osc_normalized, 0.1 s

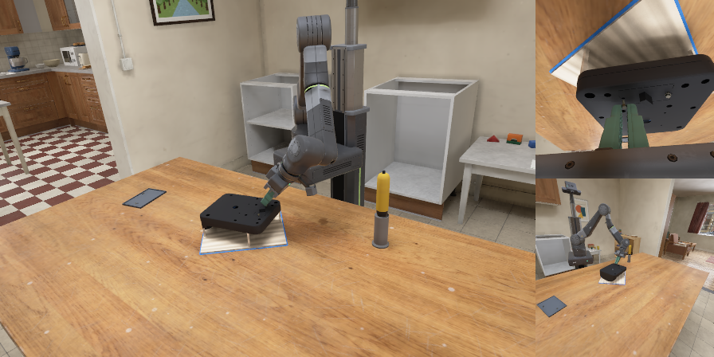R 458 305 109, 30 -54 -79, 87 49 0, 6. Base. Camera 958 1207 630, -45 -80 -40, -85 52 -8

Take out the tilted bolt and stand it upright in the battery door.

[0.001, 0.000, 0.014, 0.000, 0.000, 0.000, 0.93, 0.000, 0.000, 0.000]
